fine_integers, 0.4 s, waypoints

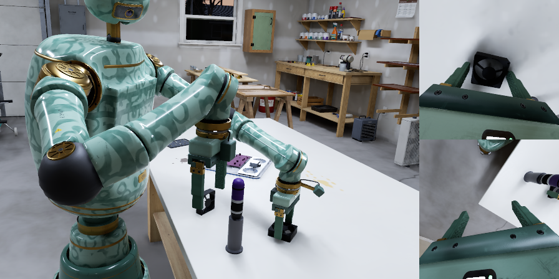R 412 -276 251, -1 0 -100, 22 98 0, 96. L 577 33 21, 0 0 -100, -31 -95 0, 82. Base. Camera 537 -923 557, -19 94 -28, 98 21 4
41164,-27603,25142,-3445,-31169,37,9631,57667,3314,2145,30990,-5005,3,8220,0,0,0

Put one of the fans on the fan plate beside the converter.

41161,-27584,25147,-3443,-31172,44,9631,57665,3339,2109,30986,-5089,-4,3068,0,1,1
